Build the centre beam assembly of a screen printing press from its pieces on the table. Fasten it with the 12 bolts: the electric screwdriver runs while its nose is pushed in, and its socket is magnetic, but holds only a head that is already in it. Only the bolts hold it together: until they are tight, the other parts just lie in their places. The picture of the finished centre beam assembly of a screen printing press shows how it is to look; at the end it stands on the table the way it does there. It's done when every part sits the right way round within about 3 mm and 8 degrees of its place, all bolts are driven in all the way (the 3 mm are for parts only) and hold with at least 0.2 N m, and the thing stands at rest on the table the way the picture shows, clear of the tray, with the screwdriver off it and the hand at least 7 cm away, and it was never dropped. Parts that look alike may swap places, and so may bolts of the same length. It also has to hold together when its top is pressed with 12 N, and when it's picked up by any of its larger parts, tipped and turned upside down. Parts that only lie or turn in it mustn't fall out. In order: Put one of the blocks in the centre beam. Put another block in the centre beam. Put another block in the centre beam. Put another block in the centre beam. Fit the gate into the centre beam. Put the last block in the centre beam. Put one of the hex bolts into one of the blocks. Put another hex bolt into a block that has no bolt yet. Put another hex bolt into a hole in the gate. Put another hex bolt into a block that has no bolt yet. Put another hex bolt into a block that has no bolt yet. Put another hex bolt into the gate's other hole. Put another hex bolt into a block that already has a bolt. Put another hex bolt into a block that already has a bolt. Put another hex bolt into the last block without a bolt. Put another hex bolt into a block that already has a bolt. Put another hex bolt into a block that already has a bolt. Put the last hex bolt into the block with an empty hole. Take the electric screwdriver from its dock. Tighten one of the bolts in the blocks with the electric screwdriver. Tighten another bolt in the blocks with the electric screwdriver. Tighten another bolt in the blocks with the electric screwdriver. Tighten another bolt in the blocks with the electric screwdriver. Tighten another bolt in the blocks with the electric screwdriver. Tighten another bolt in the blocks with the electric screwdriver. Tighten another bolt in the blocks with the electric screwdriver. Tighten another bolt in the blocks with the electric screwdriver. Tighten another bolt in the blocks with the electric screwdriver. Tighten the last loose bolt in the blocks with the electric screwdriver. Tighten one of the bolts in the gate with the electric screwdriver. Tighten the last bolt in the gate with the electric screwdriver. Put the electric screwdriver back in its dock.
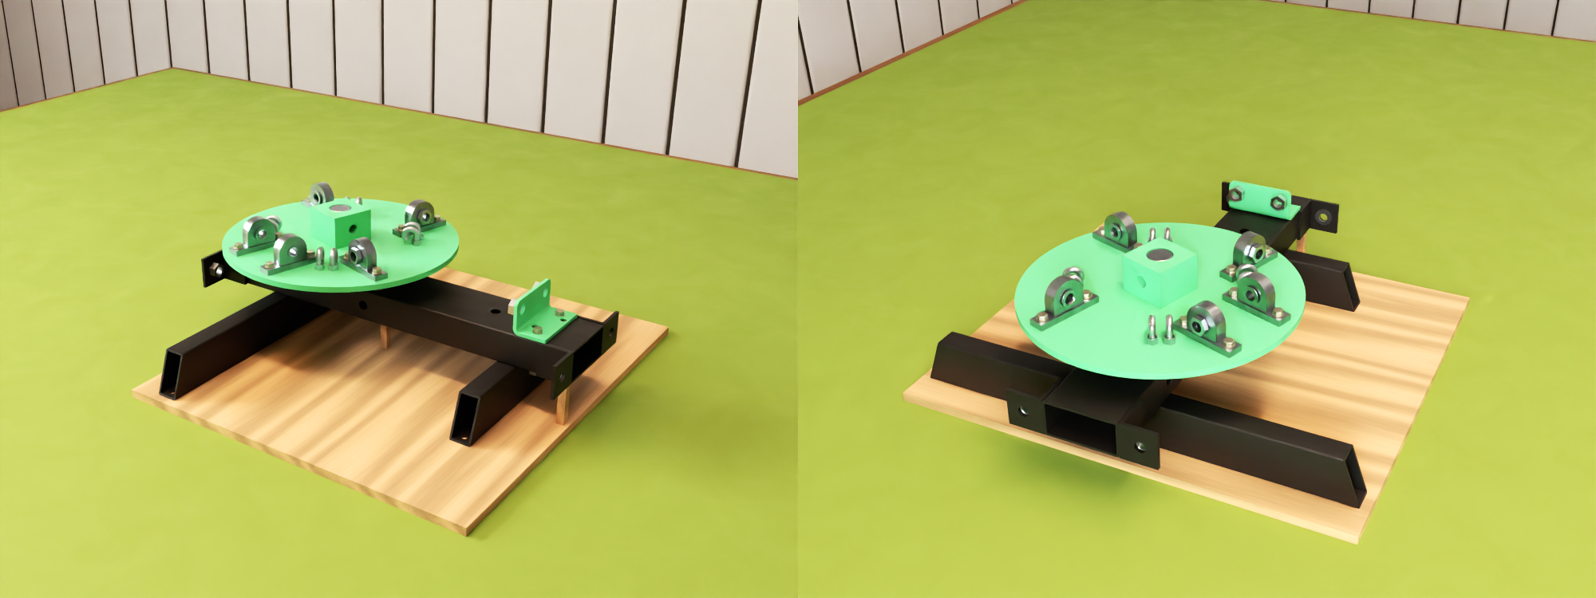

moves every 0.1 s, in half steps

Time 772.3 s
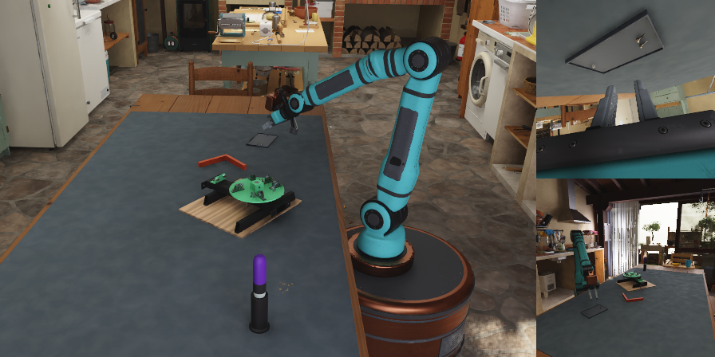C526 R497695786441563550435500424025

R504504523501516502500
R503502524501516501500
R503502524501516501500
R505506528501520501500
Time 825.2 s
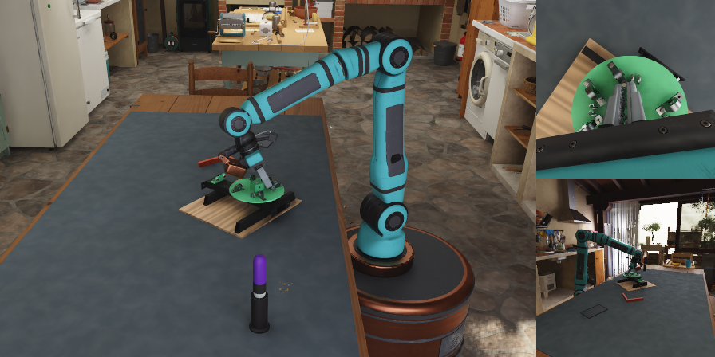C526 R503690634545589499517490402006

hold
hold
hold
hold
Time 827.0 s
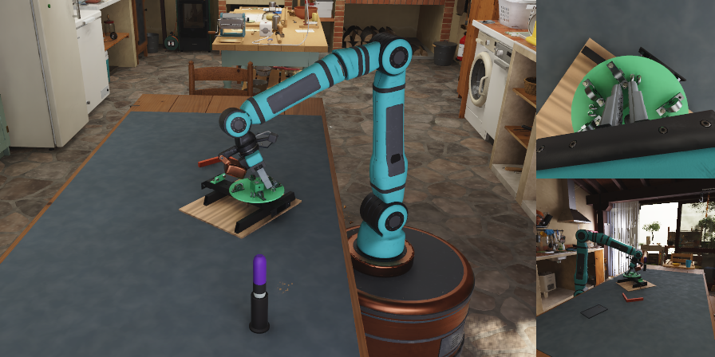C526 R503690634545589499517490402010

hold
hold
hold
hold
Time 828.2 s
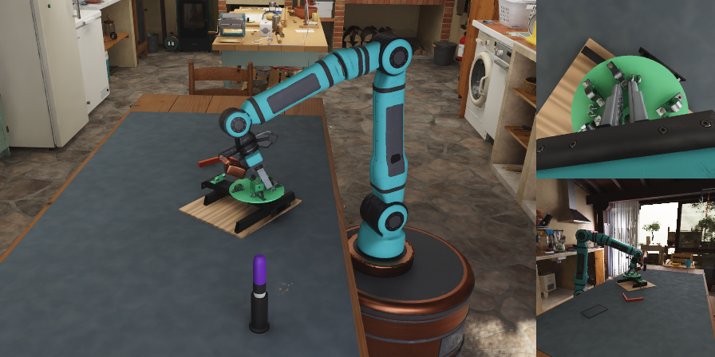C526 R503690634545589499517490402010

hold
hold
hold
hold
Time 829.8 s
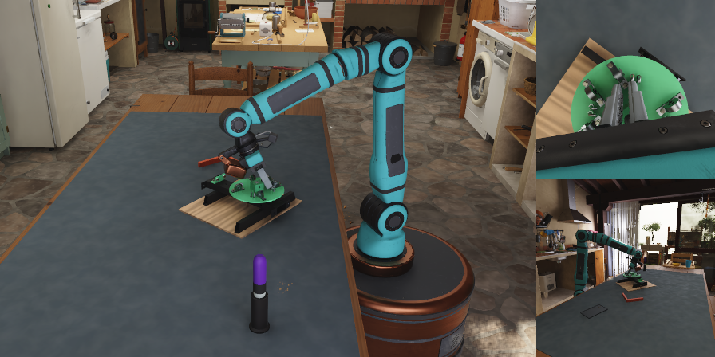C526 R503690634545589499517490402010

hold
hold
hold
hold
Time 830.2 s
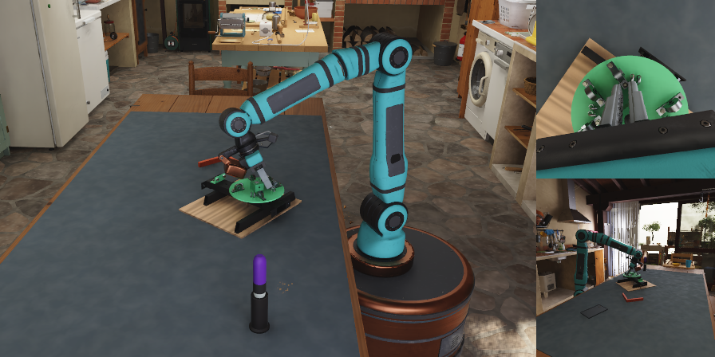C526 R503690634545589499517490402010

hold
hold
hold
hold
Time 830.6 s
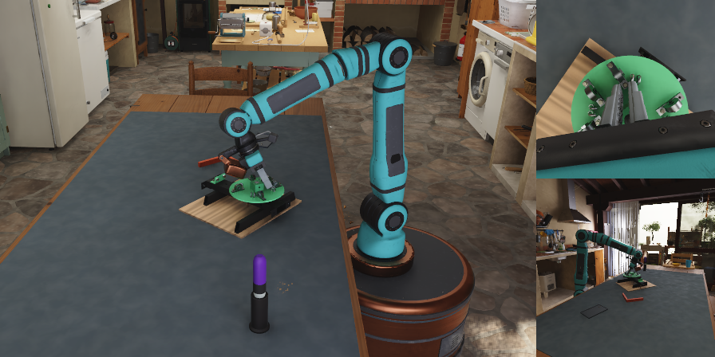C526 R503690634545589499517490402010

hold
hold
hold
hold
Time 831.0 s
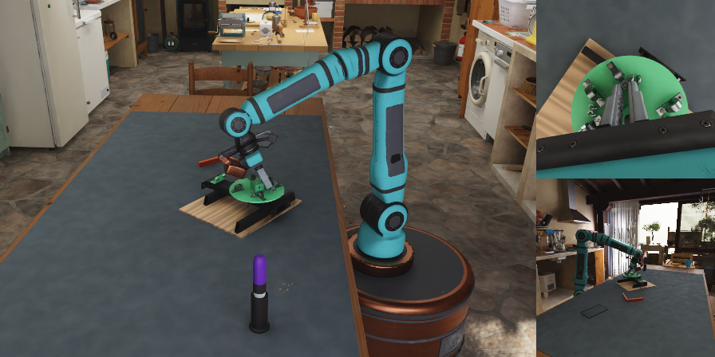C526 R503690634545589499517490402010

hold
hold
hold
hold
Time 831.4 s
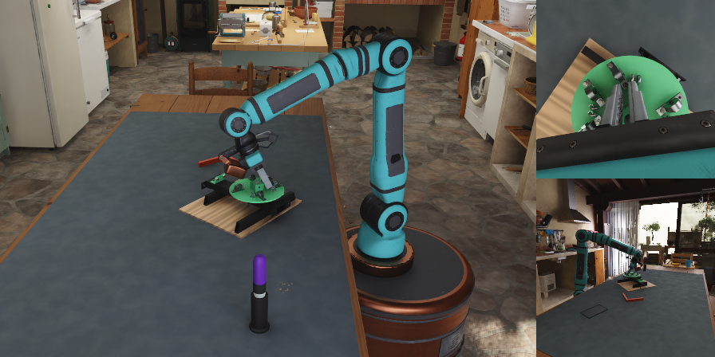C526 R503690634545589499517490402010

hold
R502492502
R502474500
R501460508500498502500
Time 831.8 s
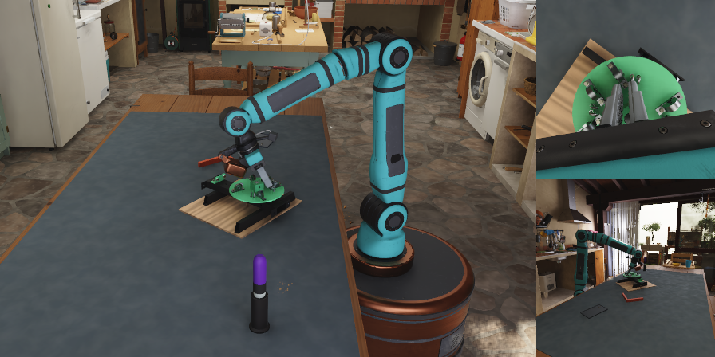C526 R503688634545589499517490402010

R500452526499494506500
R499458553496488511503
R498470579494482521500
R496484601492474529504
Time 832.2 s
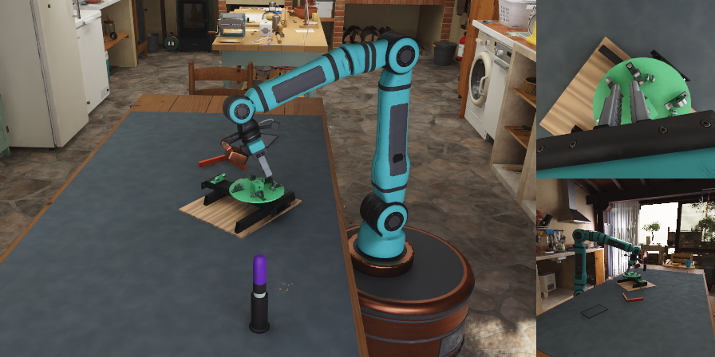C526 R502682642539592499524489404017

R496492614492470533500
R497498624490468535506
R496502629491470535500
R494506633490470532503
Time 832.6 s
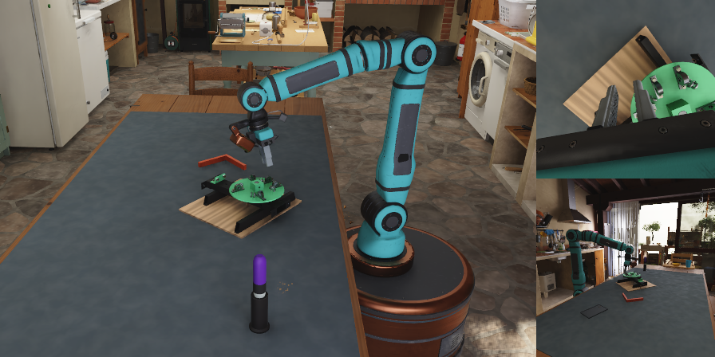C526 R501682662521598499542490410026

R492508632488470532500
R491508632487470531500
R493510633487472532500
R494510632487474529500
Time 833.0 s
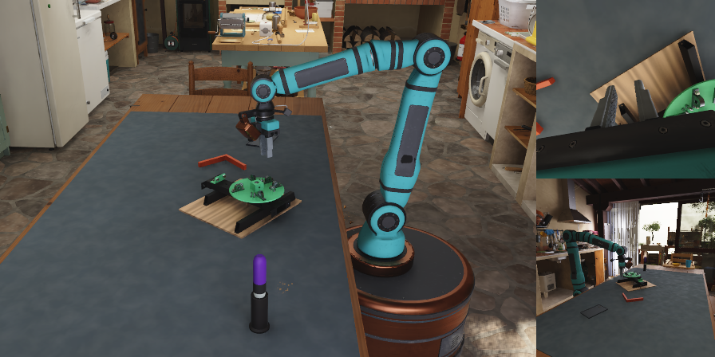C526 R500684683504600493558491419026

R493512631486474527500
R493514631485474527500
R493518630483474525500
R495518631482474524500
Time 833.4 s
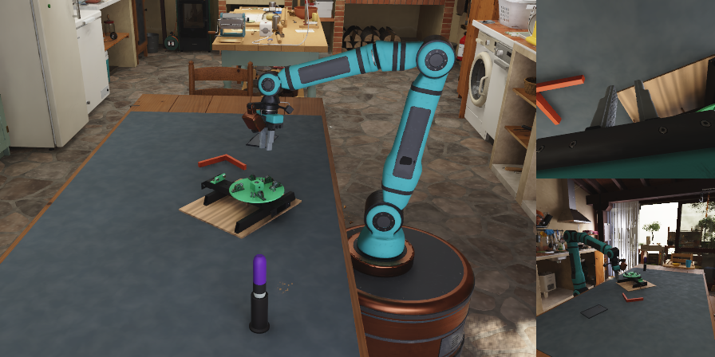C526 R498686704492598483570493429026

R493518630482474525500
R495518629481476524500
R492518626480476523500
R492520624478476521500
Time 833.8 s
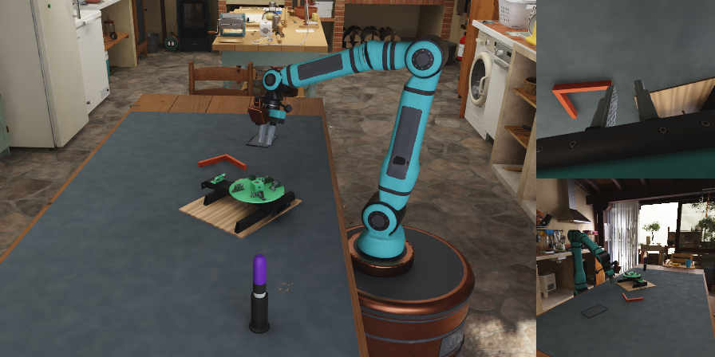C526 R497689725483594470580496440026

R492520623478474520500
R493522624477474519500
R491522624476474518500
R491524623475476517500
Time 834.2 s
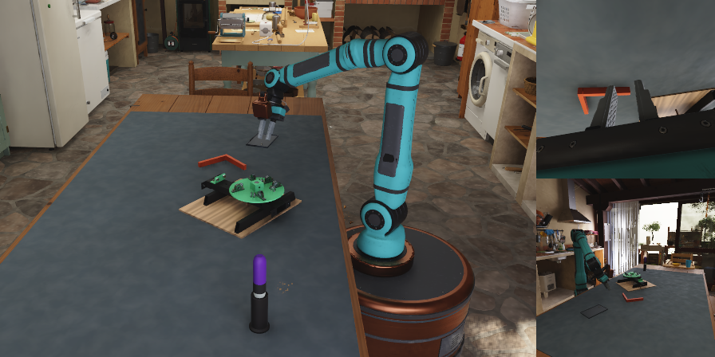C526 R495693745478587455588498453026

R491524622475474516500
R492526621472474516500
R492528619469474514500
R493530613471474512500
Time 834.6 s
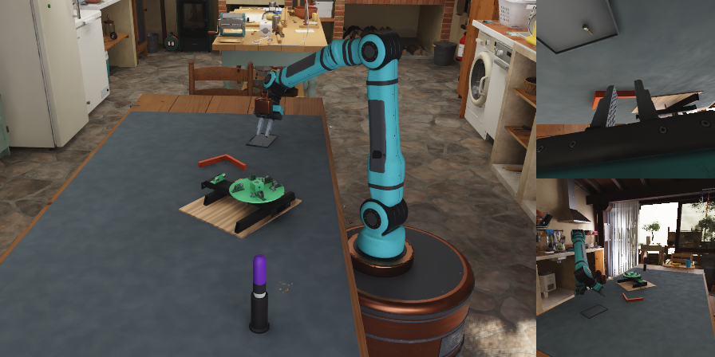C526 R494697765479576439594499467026

R495534600472476511500
R498536581476480510500
R499538552483486507500
R499536529
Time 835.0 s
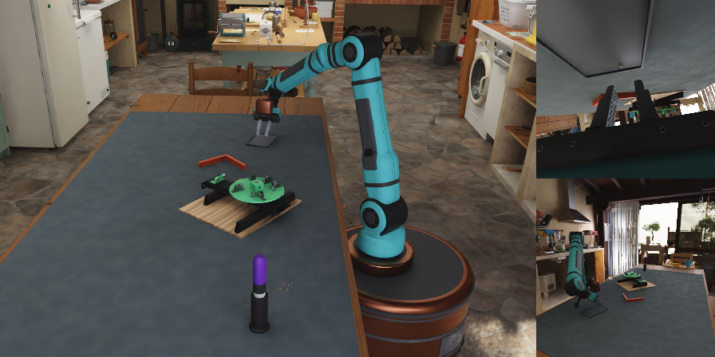C526 R493704778482566427597501477026

hold
R501510504
hold
hold
hold
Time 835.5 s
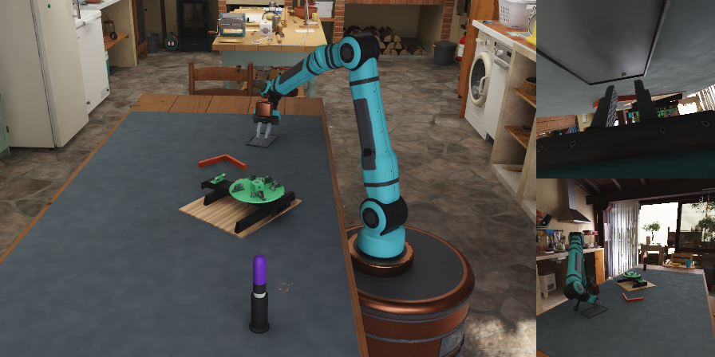C526 R493706779483566427598501478026

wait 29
R501502496500498500487
R501508494500494500500
R500514492
R502514491
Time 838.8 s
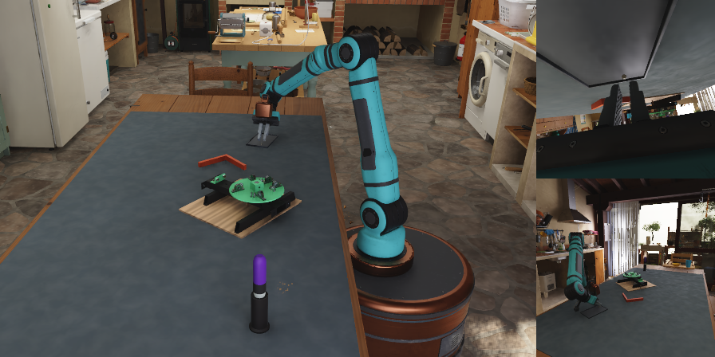C526 R493707778485566427598501480013

R502514491500498500500
R503510493
R501508494
R501504496
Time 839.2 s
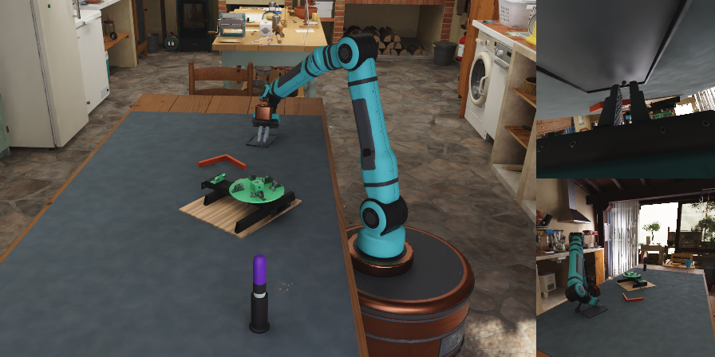C526 R493710777485566426598501481013

hold
R502500498
hold
R502500498
R502498498500500500487
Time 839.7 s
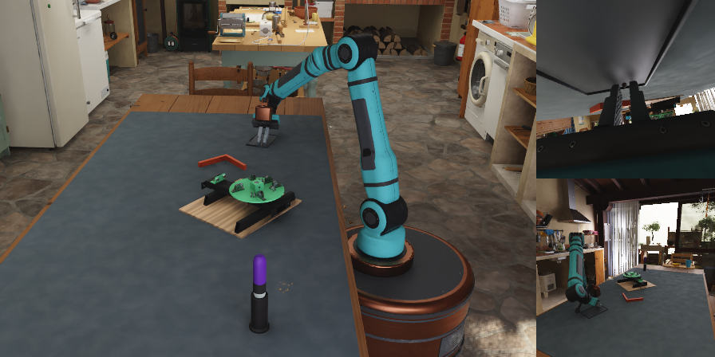C526 R493710777485566426598500481013

hold
R502498498
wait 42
R501484496
R501466494
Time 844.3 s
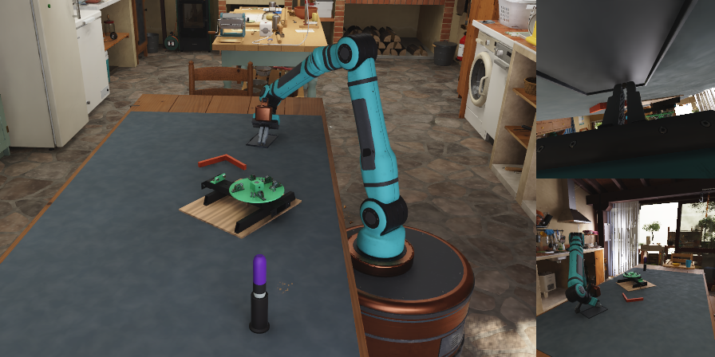C526 R493710777485566426598500481006

R503440483504498499500
R504420467508496498500
R503410444514492497500
R504410424522488498500
